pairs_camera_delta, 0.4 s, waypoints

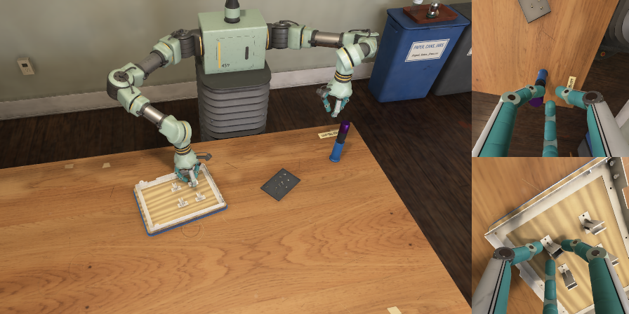R -178 88 1450, 11 75 65, -59 58 -57, 33, tips 0 -23 146, 25 14 148, -19 11 146. L 381 -181 1417, -2 68 73, -81 -44 39, 20, tips 0 18 146, 16 -9 147, -15 -9 147. Base. Camera 1165, 2 -68 -73

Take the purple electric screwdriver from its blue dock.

R: position x=+0 y=-4 z=-4 rotation rx=+0.6 ry=+0.1 rz=+0.5 grip=-3 thumb thumb_x=+0 thumb_y=+0 thumb_z=+0 index index_x=-4 index_y=-2 index_z=-1 middle middle_x=+0 middle_y=+0 middle_z=+0 | L: position x=+0 y=+1 z=+0 rotation rx=-0.1 ry=+0.0 rz=+0.0 grip=-1 thumb thumb_x=+0 thumb_y=+0 thumb_z=+0 index index_x=+0 index_y=+0 index_z=+0 middle middle_x=+1 middle_y=+0 middle_z=+1 | base forward=+0 left=+1 turn_left=+0.0
